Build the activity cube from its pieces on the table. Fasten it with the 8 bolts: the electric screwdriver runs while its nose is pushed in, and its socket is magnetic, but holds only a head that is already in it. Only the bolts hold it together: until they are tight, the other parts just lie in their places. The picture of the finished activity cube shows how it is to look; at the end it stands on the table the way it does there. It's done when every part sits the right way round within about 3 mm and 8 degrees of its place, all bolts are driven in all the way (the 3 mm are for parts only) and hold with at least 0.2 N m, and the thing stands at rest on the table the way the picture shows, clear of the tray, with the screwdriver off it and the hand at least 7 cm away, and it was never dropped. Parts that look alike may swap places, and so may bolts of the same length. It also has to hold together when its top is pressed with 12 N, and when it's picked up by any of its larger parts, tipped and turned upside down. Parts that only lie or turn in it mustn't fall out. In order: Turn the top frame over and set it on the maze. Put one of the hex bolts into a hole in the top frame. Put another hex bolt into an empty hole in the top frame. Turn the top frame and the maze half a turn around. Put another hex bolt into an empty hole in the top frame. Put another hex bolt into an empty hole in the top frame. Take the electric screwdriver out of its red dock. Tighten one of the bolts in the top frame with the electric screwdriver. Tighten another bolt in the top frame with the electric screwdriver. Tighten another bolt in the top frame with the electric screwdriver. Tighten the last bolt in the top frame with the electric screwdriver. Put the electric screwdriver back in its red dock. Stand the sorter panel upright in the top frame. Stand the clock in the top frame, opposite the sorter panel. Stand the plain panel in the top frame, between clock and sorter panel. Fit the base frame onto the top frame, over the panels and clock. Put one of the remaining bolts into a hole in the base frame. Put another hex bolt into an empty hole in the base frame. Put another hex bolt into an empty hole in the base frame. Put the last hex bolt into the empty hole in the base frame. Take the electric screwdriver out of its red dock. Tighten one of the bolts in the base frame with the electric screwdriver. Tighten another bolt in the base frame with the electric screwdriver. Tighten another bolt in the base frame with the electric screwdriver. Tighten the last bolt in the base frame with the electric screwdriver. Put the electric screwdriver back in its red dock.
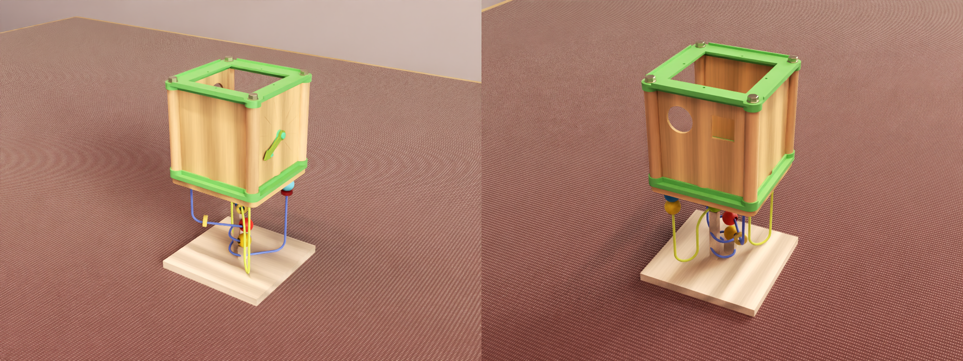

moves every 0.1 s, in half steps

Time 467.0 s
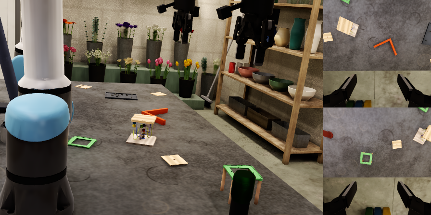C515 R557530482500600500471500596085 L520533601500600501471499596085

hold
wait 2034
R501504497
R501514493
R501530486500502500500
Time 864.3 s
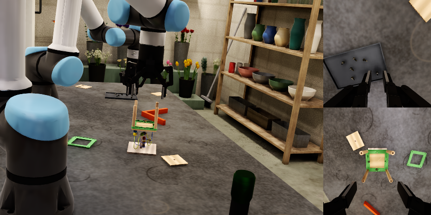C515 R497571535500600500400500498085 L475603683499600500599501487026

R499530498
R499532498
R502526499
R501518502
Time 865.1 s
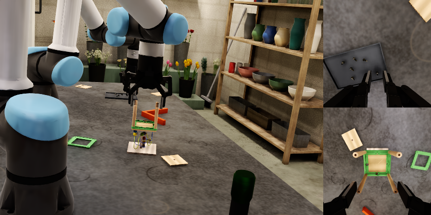C515 R497579535500600500400500498079 L475603683499600500599501487026

R500500500500500500460
R502502499500500500490
R500500500500500500490
R500500500499500498490
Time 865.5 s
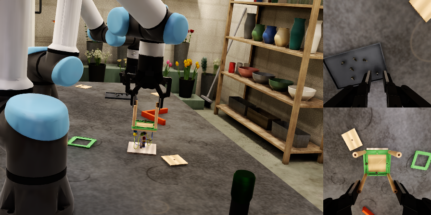C515 R497579535500600500400500498072 L475603683499600500599501487026

hold
hold
hold
hold
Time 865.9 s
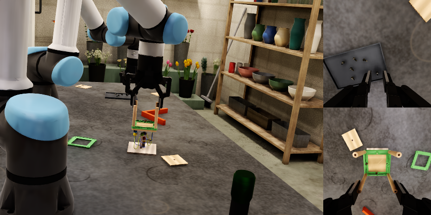C515 R497579535500600500400500498072 L475603683499600500599501487026

hold
hold
hold
hold
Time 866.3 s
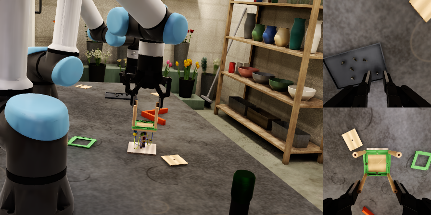C515 R497579535500600499400500498072 L475603683499600500599501487026

hold
hold
R500502500500502500500
R503502501500508500500
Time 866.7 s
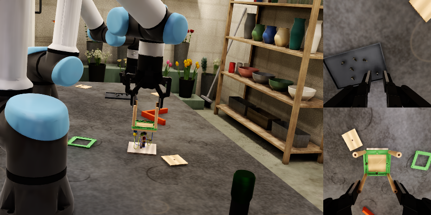C515 R497579535500600499400500498072 L475603683499600500599501487026

R505502504500516500500
R508502507500528500500
R511500508500538500500
R511500508500546500500
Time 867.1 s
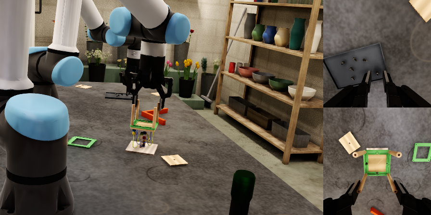C515 R499579537500600499402500518072 L475603683499600500599501487026

R513500507500552500500
R513502507501554497500
R513502507499554498500
R512502505500552500500
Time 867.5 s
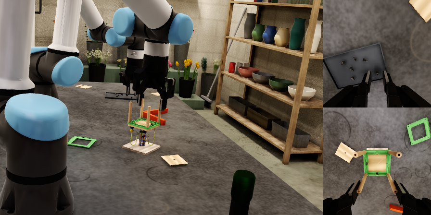C515 R501579538500600499416500555072 L475603683499600500599501487026

R513502502500552500500
R512500501499554498500
R509500500499554498500
R509500500500554500500
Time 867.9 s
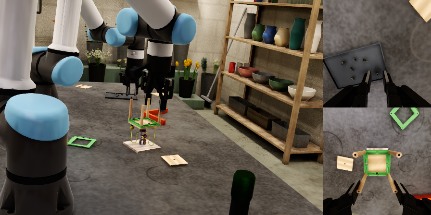C515 R503579539500600499444501583072 L475603683499600500599501487026

R506502499500552500500
R504502498500552500500
R502500499499552498500
R502500499500554500500
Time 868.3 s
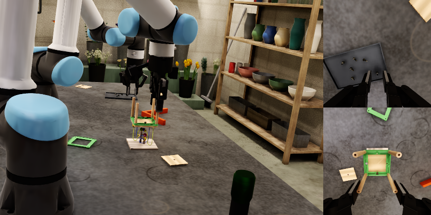C515 R505579538500600499481500598072 L475603683499600500599501487026

R501500497500552500500
R498502496500552500500
R496502497500554500500
R496502497500554500500
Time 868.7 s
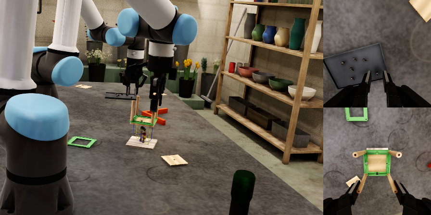C515 R504579538500600500521500598072 L475603683499600500599501487026

R496502497498554501500
R495502498498554501500
R492502498498552501500
R488502499498554501500
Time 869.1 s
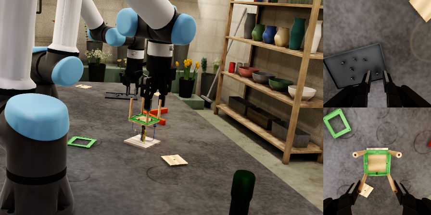C515 R503579538500600500553500585072 L475603683499600500599501487026

R487502500500554500500
R488502502500552500500
R488502504498552501500
R487502505498552501500
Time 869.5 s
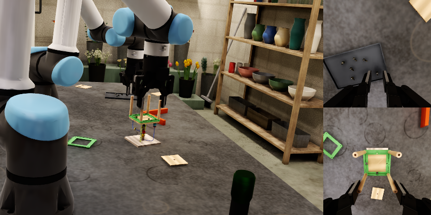C515 R501579538500600500585500553072 L475603683499600500599501487026

R485502506500552500500
R485502506500550500500
R489502506501542502500
R492502507501530502500
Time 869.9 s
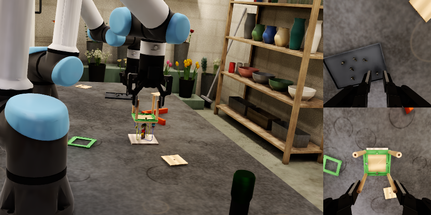C515 R498579539500600500598500519072 L475603683499600500599501487026

R493502504500518500500
R496502502500508500500
hold
hold
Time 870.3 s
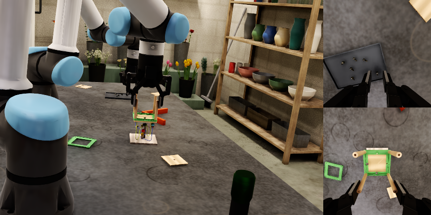C515 R497579540500600499599500511072 L475603683499600500599501487026

hold
hold
R500502500501500502514
hold
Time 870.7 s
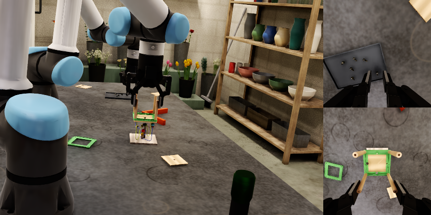C515 R497579540500600500599500511077 L475603683499600500599501487026

R500502500500500500500
hold
hold
hold
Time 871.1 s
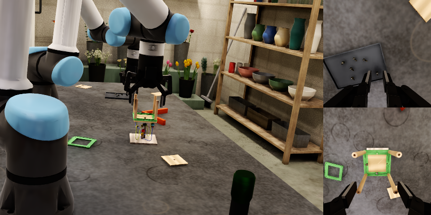C515 R497579540500600500599500511085 L475603683499600500599501487026

hold
hold
hold
hold
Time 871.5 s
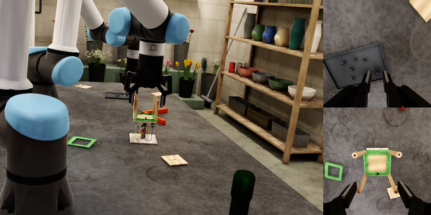C515 R497579540500600500599500511085 L475603683499600500599501487026

hold
hold
hold
hold
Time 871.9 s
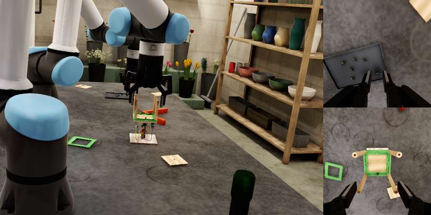C515 R497579540500600500599500511085 L475603683499600500599501487026

hold
hold
hold
hold
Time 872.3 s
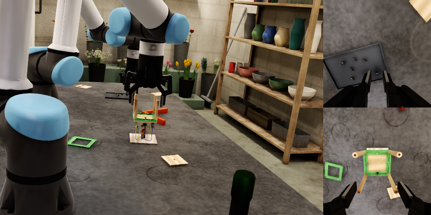C515 R497579540500600500599500511085 L475603683499600500599501487026

hold
hold
hold
hold
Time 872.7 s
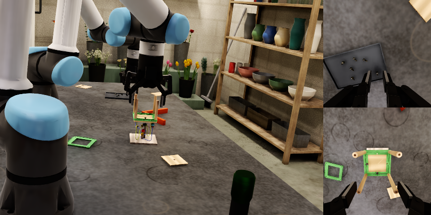C515 R497579540500600500599500511085 L475603683499600500599501487026

hold
hold
hold
hold
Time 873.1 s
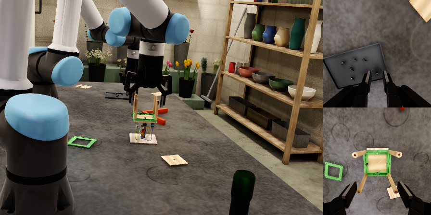C515 R497579540500600500599500511085 L475603683499600500599501487026

hold
hold
hold
hold
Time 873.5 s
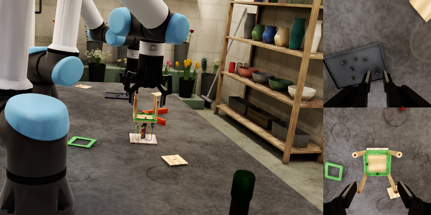C515 R497579540500600500599500511085 L475603683499600500599501487026

hold
hold
hold
hold
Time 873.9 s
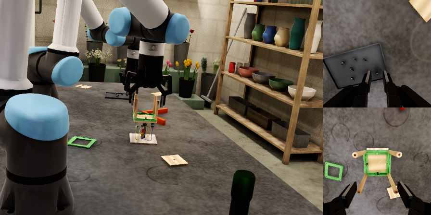C515 R497579540500600500599500511085 L475603683499600500599501487026

hold
hold
hold
hold
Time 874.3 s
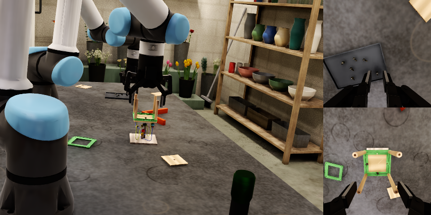C515 R497579540500600500599500511085 L475603683499600500599501487026

hold
hold
hold
hold
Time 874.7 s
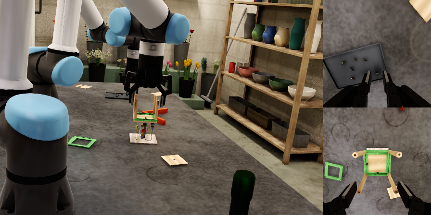C515 R497579540500600500599500511085 L475603683499600500599501487026

hold
hold
hold
hold
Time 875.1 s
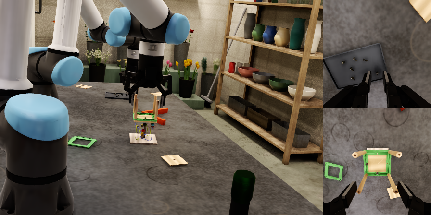C515 R497579540500600500599500511085 L475603683499600500599501487026

hold
hold
hold
hold
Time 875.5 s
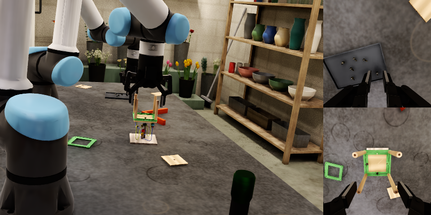C515 R497579540500600500599500511085 L475603683499600500599501487026

hold
hold
hold
hold
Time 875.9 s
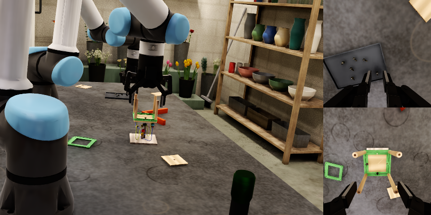C515 R497579540500600500599500511085 L475603683499600500599501487026

hold
hold
hold
hold
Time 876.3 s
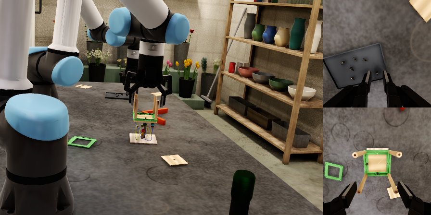C515 R497579540500600500599500511085 L475603683499600500599501487026

hold
hold
hold
hold
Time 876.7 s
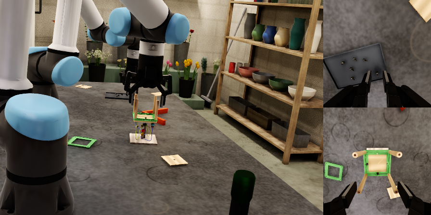C515 R497579540500600500599500511085 L475603683499600500599501487026

hold
hold
hold
hold
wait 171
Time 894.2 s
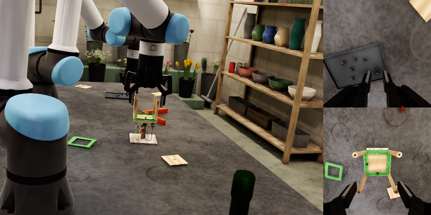C515 R497579540500600500599500511085 L475603683499600500599501487026

L500500500500500500496
L501500502
L499502503500496500494
L498504505500492500500
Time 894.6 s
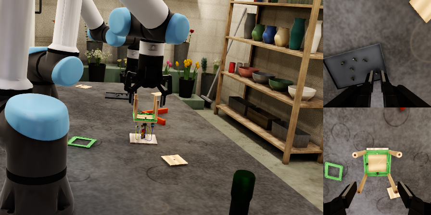C515 R497579540500600500599500511085 L475603683499600500599501488015

L498506505500488500496
L498506505500488500500
L497508504500492500500
L497508504
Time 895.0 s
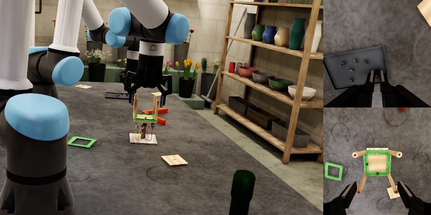C515 R497579540500600500599500511085 L475605684499600500600501496011

L499508503500498500500
L500508500
L500506500
L500504500
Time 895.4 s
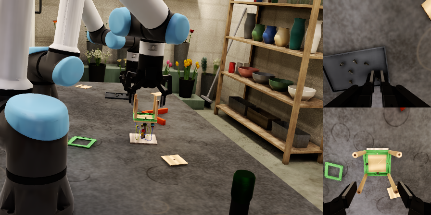C515 R497579540500600500599500511085 L475606684499600500600501497011

hold
hold
L500500500500500500489
hold
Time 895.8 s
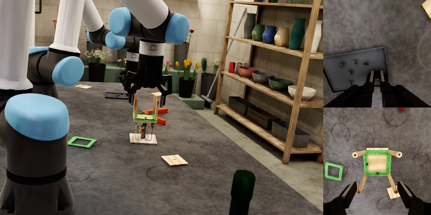C515 R497579540500600500599500511085 L475606685499600500600501497007

hold
hold
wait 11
R500496500 L500498500
R500488500 L501492502
